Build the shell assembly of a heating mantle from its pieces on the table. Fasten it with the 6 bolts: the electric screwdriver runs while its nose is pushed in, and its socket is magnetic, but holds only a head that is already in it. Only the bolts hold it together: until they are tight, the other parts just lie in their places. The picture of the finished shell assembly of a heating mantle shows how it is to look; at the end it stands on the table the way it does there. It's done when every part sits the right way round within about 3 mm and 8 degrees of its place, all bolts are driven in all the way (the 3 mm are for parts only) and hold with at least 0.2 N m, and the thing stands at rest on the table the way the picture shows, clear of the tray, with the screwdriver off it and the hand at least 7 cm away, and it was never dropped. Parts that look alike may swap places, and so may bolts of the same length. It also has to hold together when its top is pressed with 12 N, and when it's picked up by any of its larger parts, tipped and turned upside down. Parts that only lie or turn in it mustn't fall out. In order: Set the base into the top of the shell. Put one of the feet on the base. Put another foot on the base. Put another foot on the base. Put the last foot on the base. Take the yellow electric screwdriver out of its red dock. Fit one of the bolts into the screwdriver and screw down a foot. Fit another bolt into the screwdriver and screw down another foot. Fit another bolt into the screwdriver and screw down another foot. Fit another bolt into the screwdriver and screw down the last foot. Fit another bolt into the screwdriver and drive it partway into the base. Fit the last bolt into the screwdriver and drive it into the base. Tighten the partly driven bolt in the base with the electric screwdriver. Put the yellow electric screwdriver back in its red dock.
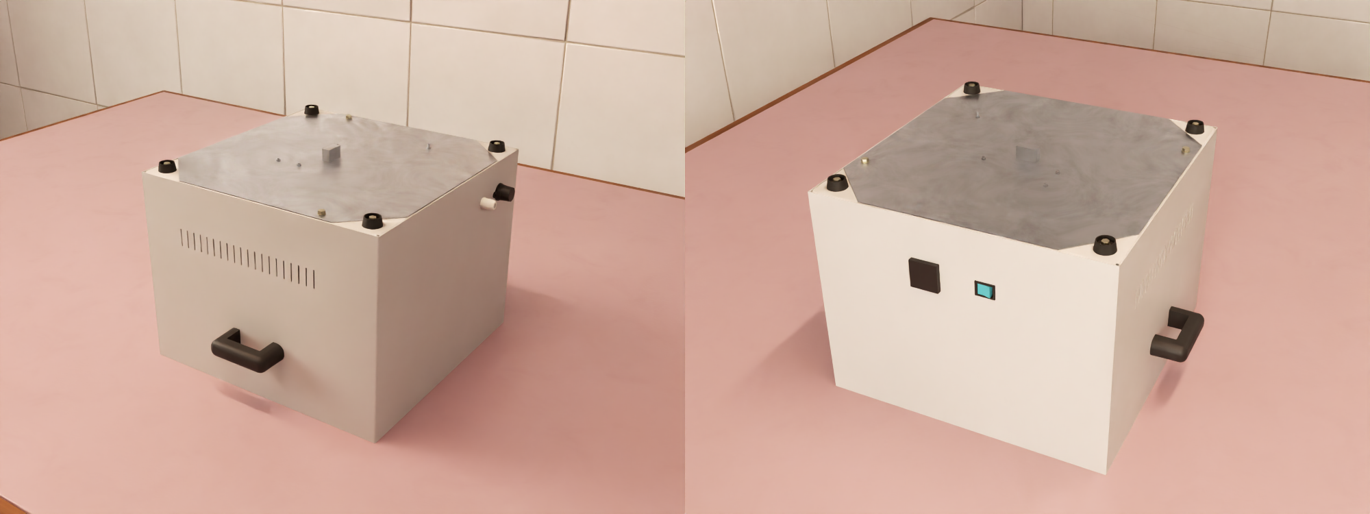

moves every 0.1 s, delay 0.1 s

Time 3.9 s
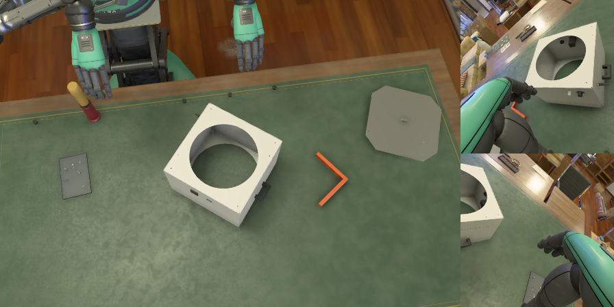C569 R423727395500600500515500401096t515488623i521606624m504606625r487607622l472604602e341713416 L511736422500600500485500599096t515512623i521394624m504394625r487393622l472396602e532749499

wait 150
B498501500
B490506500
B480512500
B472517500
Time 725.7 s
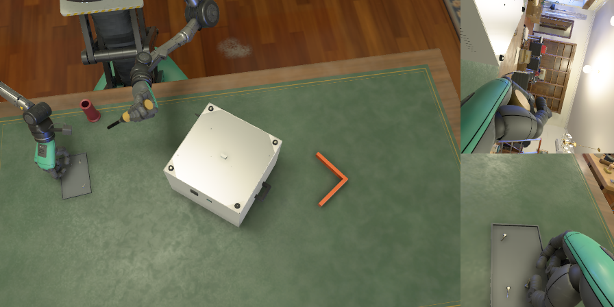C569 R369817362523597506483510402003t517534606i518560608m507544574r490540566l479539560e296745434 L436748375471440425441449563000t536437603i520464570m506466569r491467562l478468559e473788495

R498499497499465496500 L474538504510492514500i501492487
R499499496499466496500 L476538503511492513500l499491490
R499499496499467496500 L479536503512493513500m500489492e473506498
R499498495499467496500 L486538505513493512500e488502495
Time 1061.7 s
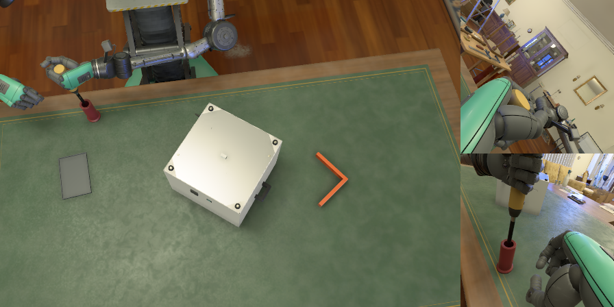C569 R351786411542589517574476437002t518534606i518560608m506543574r490540566l479539560e313761498 L369750418408488536535509593000t536437603i520464570m505466569r491467562l478468559e494774462

L501505501
L500505500
L500505500i500492485
L501504500r499490495
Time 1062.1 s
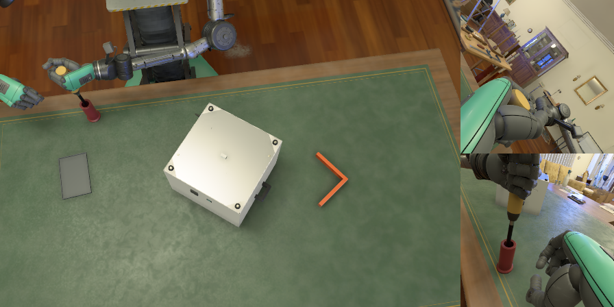C569 R351786411542589517574476437002t518534606i518560608m506543574r490540566l479539560e313761498 L369752418408488536535509593000t536437603i520464570m505466569r491467562l478468559e493776465

hold
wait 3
Li501492485
L500500500r499490496
L500503500
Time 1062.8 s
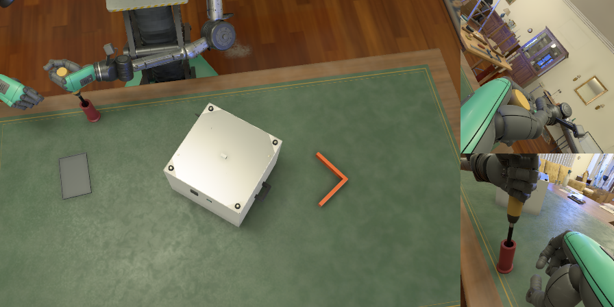C569 R351786411542589517574476437002t518534606i518560608m506543574r490540566l479539560e313761498 L369753418408488536535509593000t536437603i519464570m505466569r491467562l478468559e493777465

L500507500
L500515500
L500522500e491513517
L499524501
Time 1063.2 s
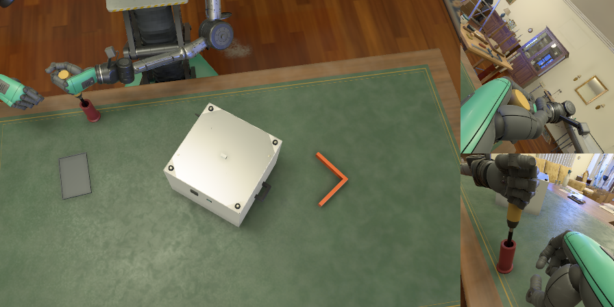C569 R351786411542589517574476437002t518534606i518560608m506543574r490540566l479539560e313761498 L369759417408488536535509593000t536437603i519464570m505466569r491467562l478468559e490781470

L499522501l501492490
L499518500
L500514500
L500508500
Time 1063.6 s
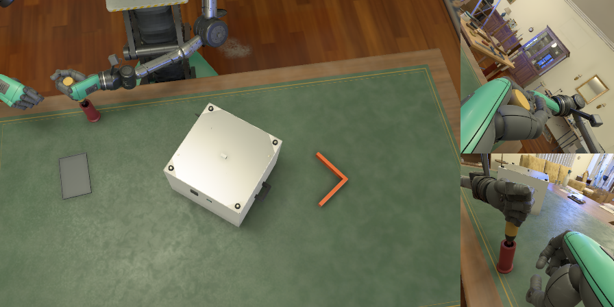C569 R351786411542589517574476437002t518534606i518560608m506543574r490540566l479539560e313761498 L369767417408488536535509593000t536437603i519464570m505466569r491467562l478468559e486785476

L500504500i502492486
Lm501490491
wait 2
Lm500490491
Ll500493490
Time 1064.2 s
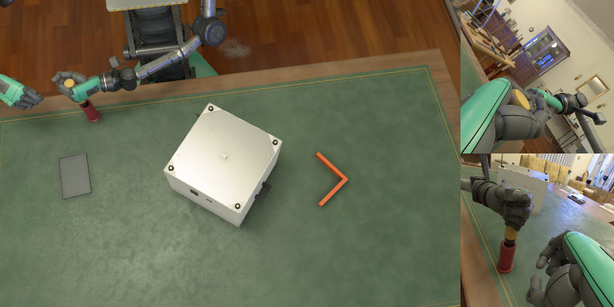C569 R351786411542589517574476437002t518534606i518560608m506543574r490540566l479539560e313761498 L369769417408488536535509593000t536437603i520464570m506466569r491467562l478468559e485786477

L500500500
L500501501
L500502501
L500502501i501493485
L500503500m499490491
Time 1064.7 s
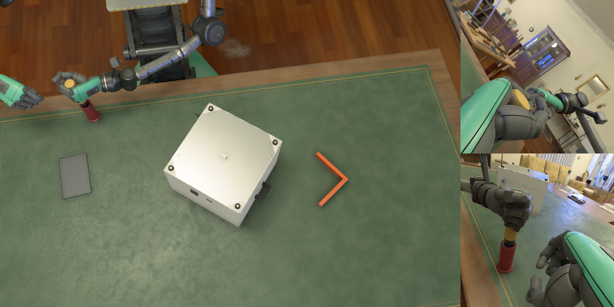C569 R351786411542589517574476437002t518534606i518560608m506543574r490540566l479539560e313761498 L369770417408488536535509593000t536437603i520464570m506466569r491467562l478468559e485786478

L500503501
L500502501
L500502500
L500503500
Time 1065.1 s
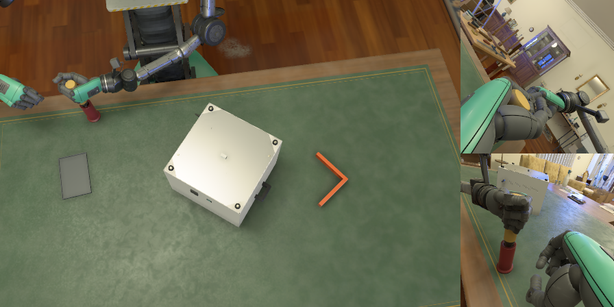C569 R351786411542589517574476437002t518534606i518560608m506543574r490540566l479539560e313761498 L369771417408488536535509593000t536437603i520464570m505466569r491467562l478468559e484786478

L500502501
L500502501
L499502501
L499503500
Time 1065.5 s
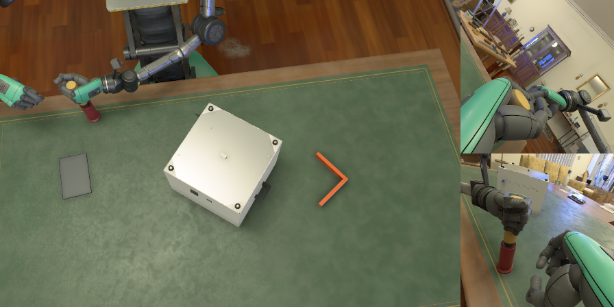C569 R351786411542589517574476437002t518534606i518560608m506543574r490540566l479539560e313761498 L369772417407489536535509593000t536437603i520464570m505466569r491467562l478468559e484787479

L500499500
L499498501
hold
Li500492486
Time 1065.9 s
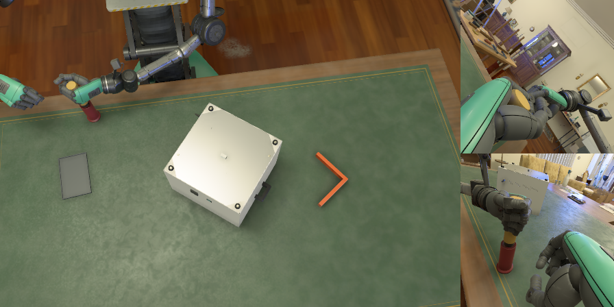C569 R351786411542589517574476437002t518534606i518560608m506543574r490540566l479539560e313761498 L369772417407489536535509593000t536437603i520464570m505466569r491467562l478468559e484787479

hold
Lr499489497
L500499500500500500500m500490491
Lt500498499i501497498m500497497r500498499l500497497
Lt508491497i501493520m500498508r500499502
Lt519481491i505459547m500478544r499495528l500498509
L499499501t521471482i507410537m499424554r495455556l494480535
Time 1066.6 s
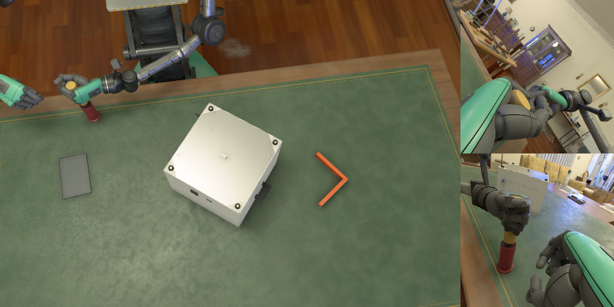C569 R351786411542589517574476437002t518534606i518560608m506543574r490540566l479539560e313761498 L369772417407489536535509593000t544430601i520457593m505464583r491468569l477468563e484787479

Lt513467473i510405510m499389526r491407544l485438540
Lt504474476i502435485r493395507l482418519
Lt492482484r497433484l485431492
L499502501501500500500t493492493i498491491m500488490l497464481
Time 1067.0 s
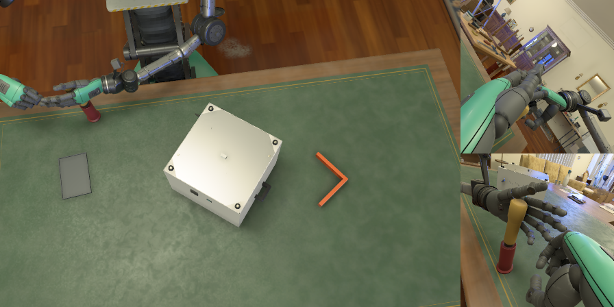C569 R351786411542589517574476437002t518534606i518560608m506543574r490540566l479539560e313761497 L369772417407489536535510593023t562400575i528365605m504358613r482371612l460399602e484787479

L499501501t494497499i500493493m500492492r500491491l501488490
Lt495498500m500493493l502495495
L500501499
L501502497501500501500t496500502l500498498
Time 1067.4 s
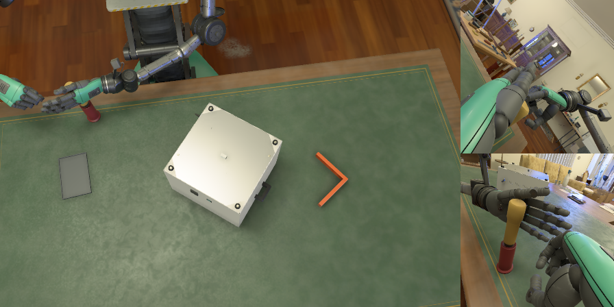C569 R351786411542589517574476437002t518534606i518560608m506543574r490540566l479539560e313761498 L369772417407489536535509593029t554395573i527356597m504347602r483356598l460379587e484787479

L505502493t498501503l500498497
L509501489
L514500484501501500500
L516500481t502500499
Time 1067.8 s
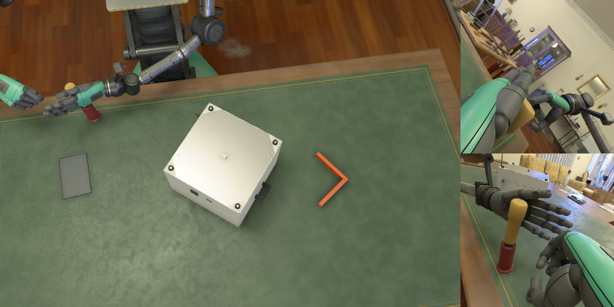C569 R351786411542589517574476437002t518534606i518560608m506543574r490540566l479539560e313761498 L372772414408488536535509593030t552396576i527356597m504346602r483356598l461379587e484787479

L517500479t503500498
L516500480500500501500
L512500485l499498498
L507500491l499498497
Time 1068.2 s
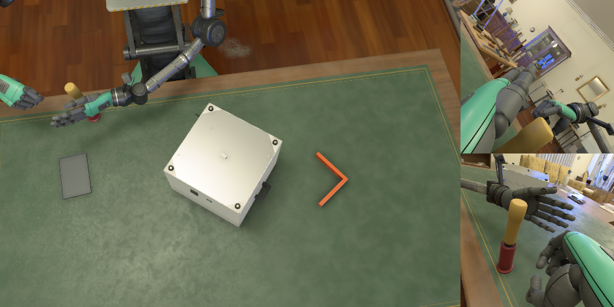C569 R351786411542589517574476437002t518534606i518560608m506543574r490540566l479539560e313761498 L379773405408487537536508593030t555396574i527356597m504346602r483356598l461379587e484785475

L503499495
Ll500498498
Ll500500499
L500500501
Ll500501501
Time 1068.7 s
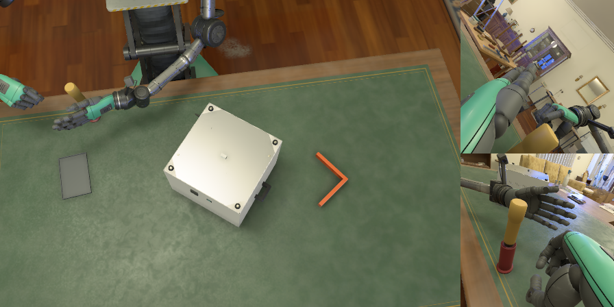C569 R351786411542589517574476437002t518534606i518560608m506543574r490540566l479539560e313761498 L380772404408487537536508593030t555396574i527356597m504346602r483356598l460377585e484784475

hold
hold
hold
hold
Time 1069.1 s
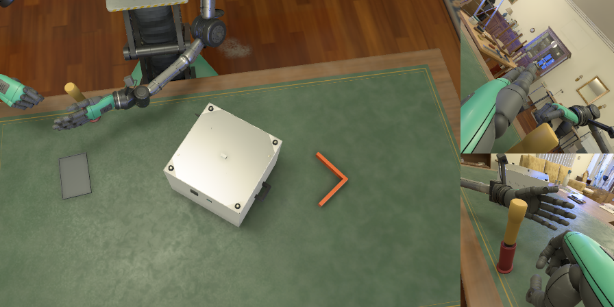C569 R351786411542589517574476437002t518534606i518560608m506543574r490540566l479539560e313761498 L380773404408487537536508593030t555396574i527356597m504346602r483356598l460377585e484784475

hold
hold
hold
hold
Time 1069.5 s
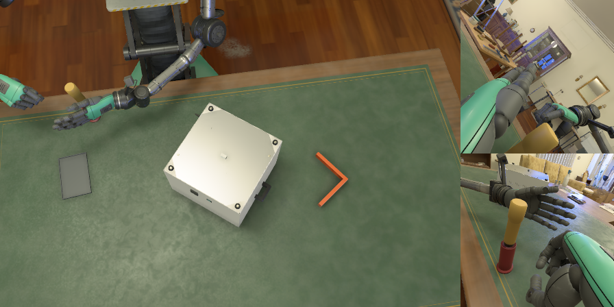C569 R351786411542589517574476437002t518534606i518560608m506543574r490540566l479539560e313761498 L380773404408487537536508593030t555396574i527356597m504346602r483356598l460377585e484784475

done
